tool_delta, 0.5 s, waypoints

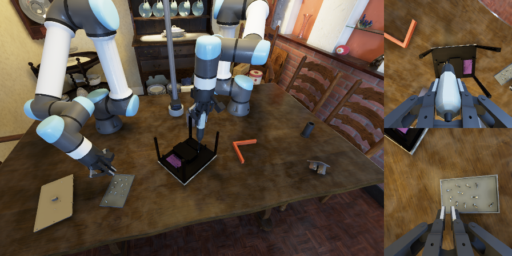R -346 608 431, 32 94 10, -13 15 -98, 10. L 37 429 552, -4 100 1, -75 -3 -66, 32. Camera 1446, 0 66 76, 100 0 0

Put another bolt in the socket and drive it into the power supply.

R483534511480466520499 L500500499500500500490
